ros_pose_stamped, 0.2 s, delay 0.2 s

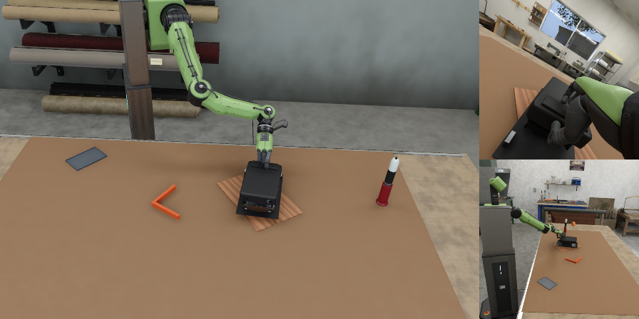R 312 -730 862, -7 -36 -93, -40 -84 36, 26, tips 18 19 108, 17 75 108, 6 45 63, -11 43 56. Base. Camera -242 -2026 1953, 26 76 -60, 96 -29 4
pose: {position: {x: 0.3121, y: -0.7297, z: 0.8620}, orientation: {x: 0.960, y: -0.209, z: 0.002, w: 0.187}}
gripper: {position: 0.0265}
thumb: {thumb_x: 0.0176, thumb_y: 0.0186, thumb_z: 0.1076}
index: {index_x: 0.0166, index_y: 0.0751, index_z: 0.1083}
middle: {middle_x: 0.0064, middle_y: 0.0450, middle_z: 0.0625}
ring: {ring_x: -0.0107, ring_y: 0.0428, ring_z: 0.0557}
base: {forward: 0.0000, left: 0.0000, turn_left: 0.000}

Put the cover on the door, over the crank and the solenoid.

pose: {position: {x: 0.3110, y: -0.7292, z: 0.8608}, orientation: {x: 0.959, y: -0.213, z: 0.001, w: 0.189}}
gripper: {position: 0.0114}
thumb: {thumb_x: 0.0176, thumb_y: 0.0396, thumb_z: 0.1016}
index: {index_x: 0.0200, index_y: 0.0553, index_z: 0.0973}
middle: {middle_x: 0.0064, middle_y: 0.0442, middle_z: 0.0631}
ring: {ring_x: -0.0102, ring_y: 0.0423, ring_z: 0.0562}
